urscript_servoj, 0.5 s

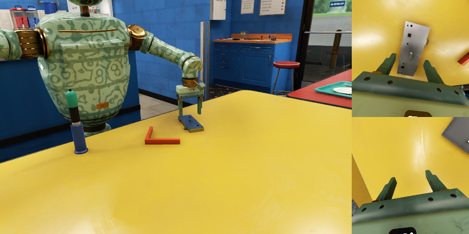R joints 109 68 -110 83 102 -58 -71, 615 -475 122, 47 2 -88, -85 -24 -46, 77. L joints 62 48 -57 108 110 -124 -111, 479 252 59, -1 0 -100, -42 -91 0, 74. Torso joints 247. Base. Camera 1204 -444 411, -72 61 -35, 65 76 -3
servoj([1.8947, 1.1824, -1.9242, 1.4499, 1.7849, -1.0038, -1.2368]) # right
rq_move(76) # right
servoj([1.0863, 0.8371, -0.9886, 1.8913, 1.9203, -2.1643, -1.9326]) # left
rq_move(84) # left
set_torso([0.247])
set_base([0.000, 0.000, 0.0000])

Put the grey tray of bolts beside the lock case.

servoj([2.0435, 1.2530, -2.0456, 1.3035, 2.1356, -1.4595, -1.8596]) # right
servoj([1.0941, 0.8407, -0.9895, 1.8974, 1.9295, -2.1697, -1.9259]) # left
set_torso([0.245])
set_base([0.000, 0.000, -0.0001])
